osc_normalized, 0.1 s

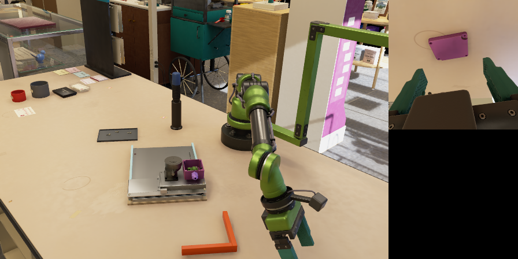R 402 518 65, -17 43 -89, -93 -36 0, 91. Camera 991 820 658, -60 -67 -44, -75 66 2

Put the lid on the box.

[-0.003, 0.006, -0.025, 0.000, 0.000, 0.000, -0.68]
